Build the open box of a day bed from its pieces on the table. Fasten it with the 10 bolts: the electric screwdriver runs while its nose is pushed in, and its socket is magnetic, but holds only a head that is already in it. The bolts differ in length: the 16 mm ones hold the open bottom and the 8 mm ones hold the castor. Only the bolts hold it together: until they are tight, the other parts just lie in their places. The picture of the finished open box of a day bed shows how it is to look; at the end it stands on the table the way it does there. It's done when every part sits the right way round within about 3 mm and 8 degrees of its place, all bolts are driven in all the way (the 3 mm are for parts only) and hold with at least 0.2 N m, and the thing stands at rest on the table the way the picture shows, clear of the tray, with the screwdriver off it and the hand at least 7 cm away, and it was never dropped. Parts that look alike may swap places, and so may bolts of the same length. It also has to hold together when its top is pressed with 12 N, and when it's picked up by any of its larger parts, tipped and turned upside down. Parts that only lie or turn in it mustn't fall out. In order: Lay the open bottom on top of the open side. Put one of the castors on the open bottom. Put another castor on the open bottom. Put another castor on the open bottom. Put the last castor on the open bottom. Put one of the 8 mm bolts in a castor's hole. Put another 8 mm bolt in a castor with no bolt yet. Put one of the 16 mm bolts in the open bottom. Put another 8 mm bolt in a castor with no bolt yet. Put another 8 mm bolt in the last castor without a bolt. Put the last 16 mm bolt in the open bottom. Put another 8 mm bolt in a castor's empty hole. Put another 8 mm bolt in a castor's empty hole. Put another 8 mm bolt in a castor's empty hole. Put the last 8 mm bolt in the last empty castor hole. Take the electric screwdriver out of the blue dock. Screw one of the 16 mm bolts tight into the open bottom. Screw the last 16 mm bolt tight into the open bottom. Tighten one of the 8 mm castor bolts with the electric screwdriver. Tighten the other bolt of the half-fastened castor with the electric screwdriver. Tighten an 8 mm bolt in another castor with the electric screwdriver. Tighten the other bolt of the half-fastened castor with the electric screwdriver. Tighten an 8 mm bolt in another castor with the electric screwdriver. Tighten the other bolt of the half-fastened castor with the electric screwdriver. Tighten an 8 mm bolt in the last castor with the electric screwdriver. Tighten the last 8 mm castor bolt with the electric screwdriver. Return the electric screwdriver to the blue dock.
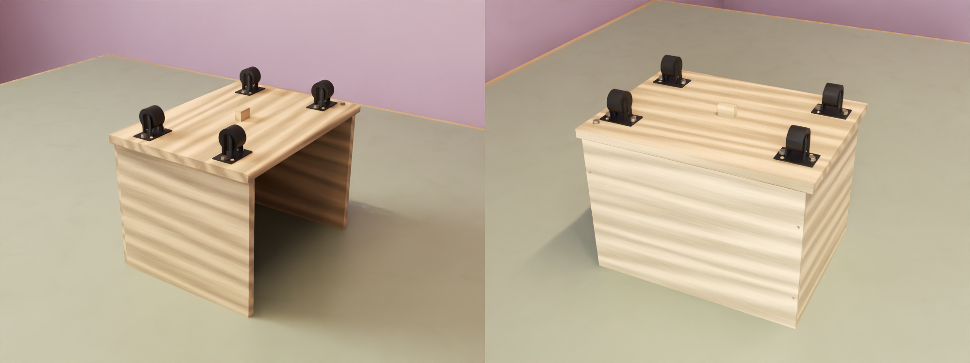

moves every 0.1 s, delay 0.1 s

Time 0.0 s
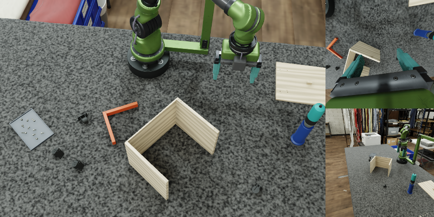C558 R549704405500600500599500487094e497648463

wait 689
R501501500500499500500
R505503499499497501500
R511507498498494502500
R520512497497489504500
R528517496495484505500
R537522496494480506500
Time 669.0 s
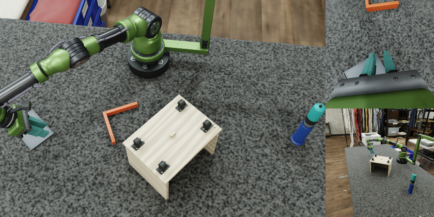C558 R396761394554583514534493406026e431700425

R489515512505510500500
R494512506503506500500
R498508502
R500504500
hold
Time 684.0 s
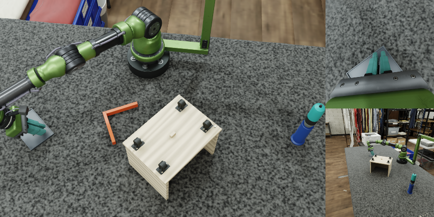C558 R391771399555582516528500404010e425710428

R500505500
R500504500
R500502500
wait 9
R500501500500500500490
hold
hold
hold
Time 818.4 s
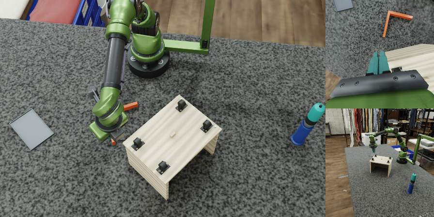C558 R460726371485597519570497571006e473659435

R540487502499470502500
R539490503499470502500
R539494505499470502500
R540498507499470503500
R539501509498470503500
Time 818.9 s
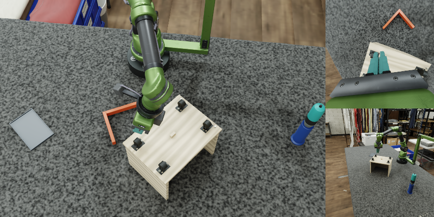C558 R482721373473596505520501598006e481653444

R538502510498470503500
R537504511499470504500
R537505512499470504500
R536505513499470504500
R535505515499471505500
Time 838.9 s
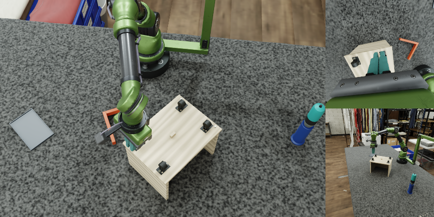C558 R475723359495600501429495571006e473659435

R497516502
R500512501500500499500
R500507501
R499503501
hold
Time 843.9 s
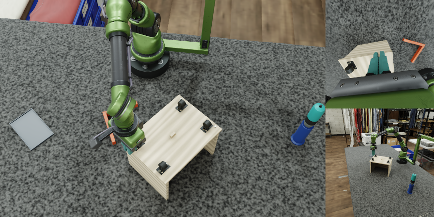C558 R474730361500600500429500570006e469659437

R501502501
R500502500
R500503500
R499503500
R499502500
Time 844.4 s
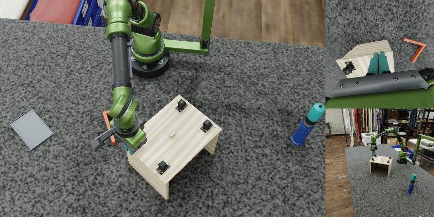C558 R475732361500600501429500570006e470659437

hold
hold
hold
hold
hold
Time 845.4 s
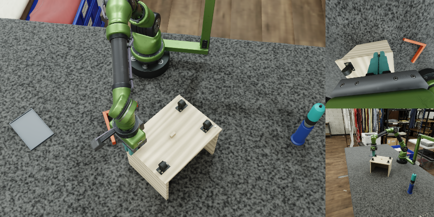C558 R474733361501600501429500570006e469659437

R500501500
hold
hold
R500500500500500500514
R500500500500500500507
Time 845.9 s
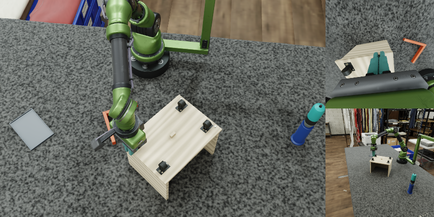C558 R474733361500600501429500570006e469659437

hold
hold
hold
hold
hold
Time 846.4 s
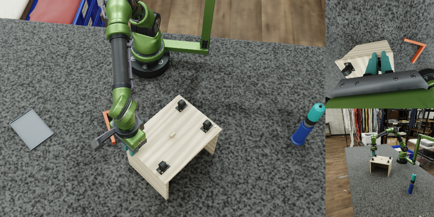C558 R474733361500600501429500570013e469659437

hold
hold
hold
hold
hold
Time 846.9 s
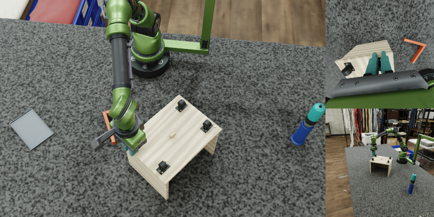C558 R474733361500600501429500570013e469659437

hold
hold
hold
hold
hold
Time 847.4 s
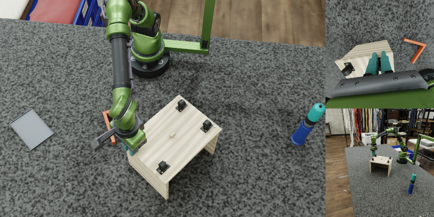C558 R474733361500600501429500570013e469659437

hold
hold
hold
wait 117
R500499500
R500497499
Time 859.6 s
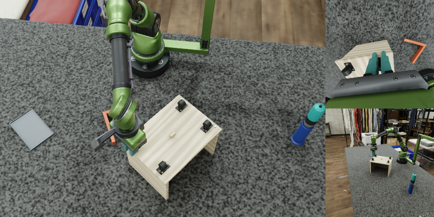C558 R474733361500600501429500570013e469659437

R500491499
R499485498
R504480495499498503500
R512477493498496506500
R524479491495493510500
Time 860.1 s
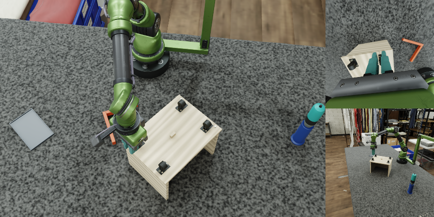C558 R476726359498600500428499569013e470658437

R534483489493490512540
R543487488491488513540
R549489489489487514540
R553492491488486512540
R553494493488486510533
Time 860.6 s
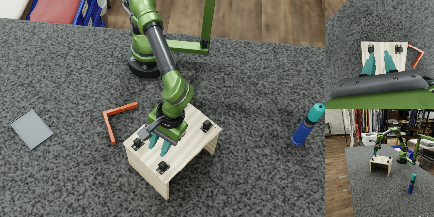C558 R497717354477595481416490554034e482657437

R554495495488486508500
R556494498488486506500
R557495501489485504500
R557496505489485503500
R557496509489486502500
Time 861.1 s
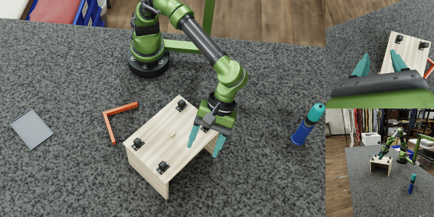C558 R527715353474585455406489532060e494656440

R556496513490486501500
R555496515491486499500
R555496518491486499500
R554496521492486499500
R553497524493485498500e509500505
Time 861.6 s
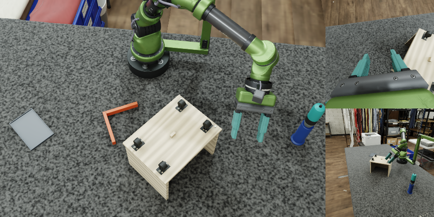C558 R557712361488575435401492508060e502656444

R551498526493485497500
R550498529493486497500
R549498531494486497500
R548499531495486497500
R545503533496487497500
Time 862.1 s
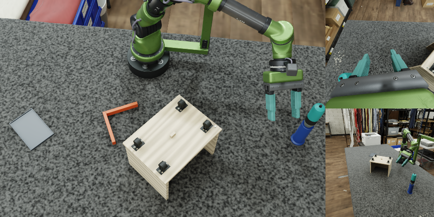C558 R584711376510567426402496483060e508656448

R542509535496487497500
R537517534497488497500
R533523533497489497500
R527525529498490497500
R520524523499492498500
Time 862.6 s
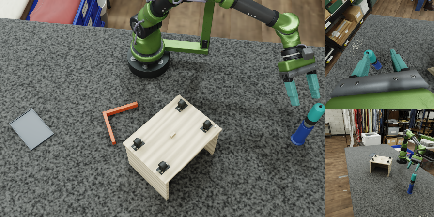C558 R605719395530561426408499461060e515658450

R513518515499495499500
R508512508
R504506503500499499500
R501502501
hold
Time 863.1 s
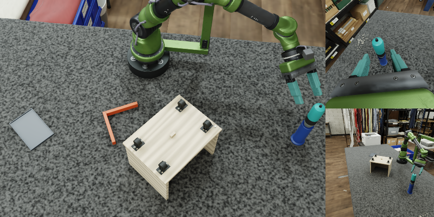C558 R610726400536559428410501456060e519661450

hold
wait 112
R501502498
R503504494
R506507490
R508509486500500500494e508511488
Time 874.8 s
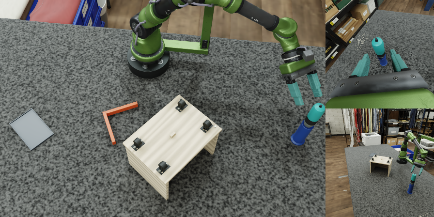C558 R611727399536559428410501456060e520661449

R509510484
R508509484500500500500
R506507487
R504505490
R503502493
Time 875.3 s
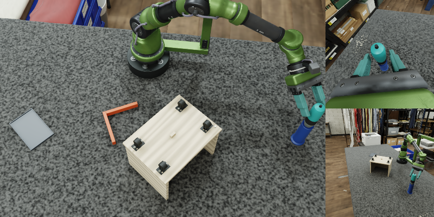C558 R615732392536560428410500456054e524667444

R502501496
R501500498
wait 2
R500500500500500500460
R500500500500500500460
R500500500500500500460
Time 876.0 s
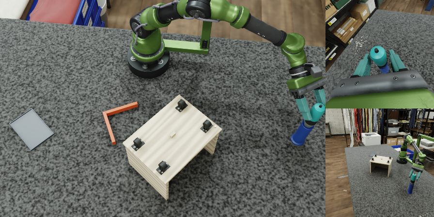C558 R616733390536559428410500456054e525668443

hold
R500500500500500500460
R500500500500500500490
R500500500500500500490
R500500500500500500490
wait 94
R500497500
R500492500
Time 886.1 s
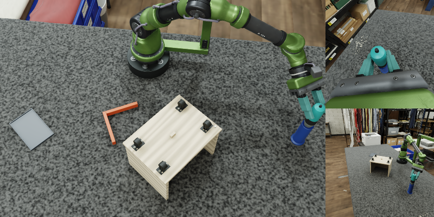C558 R616732390536559428410501456037e525668443

R500481500
R500467501
R500458501
R501455500
R498456497499501500500
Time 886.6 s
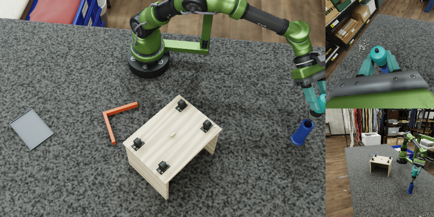C558 R616718390536560428410500456037e522665445

R494457494498503501500
R485461488497506502500
R472467482496510503500
R461472478495514504500
R455476477495517503500
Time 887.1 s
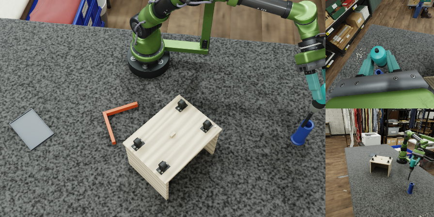C558 R607698384525558422406495466037e518661449

R450479480496518503500e488492504
R446480483497519502500
R445480487498518500500
R444481490499518499500
R444483494499519499500
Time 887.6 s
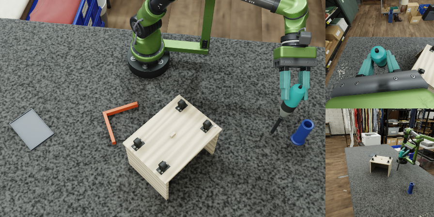C558 R579687374496554416400491499037e511655453

R443485498500519498500
R443487503500519497500
R443490507501519496500
R447494510502518495500
R453499511502516495500
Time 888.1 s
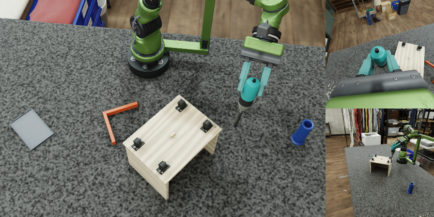C558 R549680375471556422406496532037e501649460

R465503510501512496500
R480504507500507497500
R492503503500503499500
R497502501
hold
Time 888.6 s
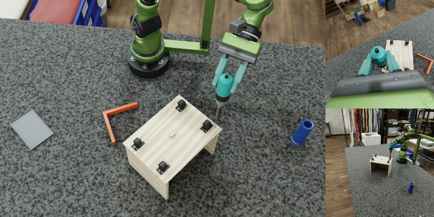C558 R536682379463559428411501546037e495647466

R500499500
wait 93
R500504500
R501509500
R501513500
R501513500
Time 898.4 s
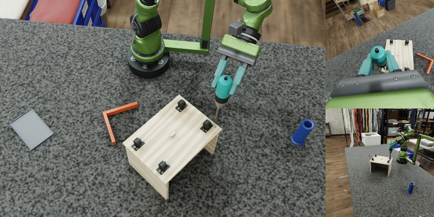C558 R536684379463559428411501546037e495647466

R500510500
R500505500
R500502500
hold
hold
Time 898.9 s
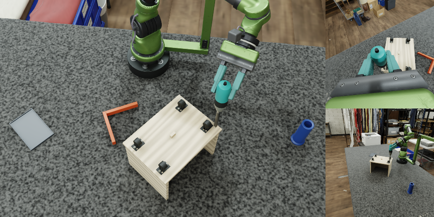C558 R536688379463559428411501546037e495647465

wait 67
R500500500
R500501500
R500502500
R500502501
R500502501
hold
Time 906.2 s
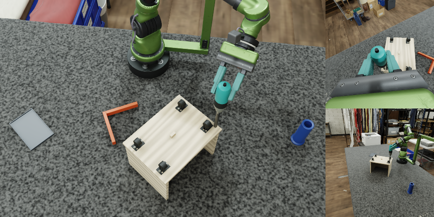C558 R536690379463559428411500546037e495647465

hold
hold
hold
hold
hold
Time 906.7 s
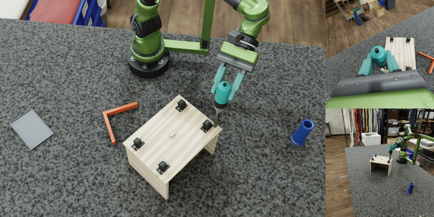C558 R536690379463559428411501546037e495647465

hold
hold
hold
hold
hold
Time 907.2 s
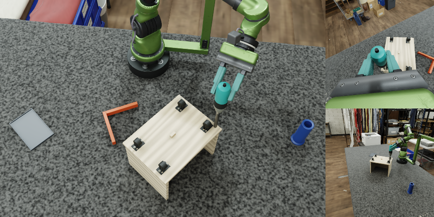C558 R536690379463559428411500546037e495647465

R500499500
R500500500
R500502500
R500504500
R500505500
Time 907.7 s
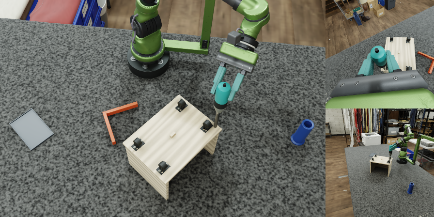C558 R536690379463559428411501546037e495647465

R500506500
hold
hold
hold
R500505500
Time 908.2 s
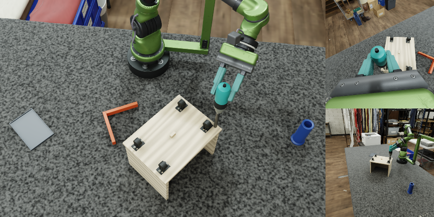C558 R536691379463559428411500546037e495647465

hold
R500505499
hold
hold
hold
